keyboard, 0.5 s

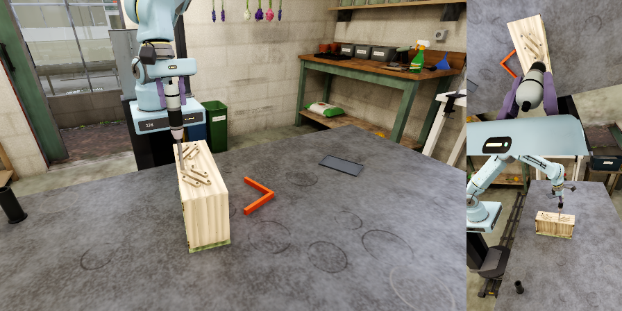R -156 158 551, 8 96 -25, -96 0 -29, 33. Base. Camera 521, -1 48 88, 100 2 0

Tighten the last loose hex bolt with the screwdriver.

> d16 r17 w6 x12
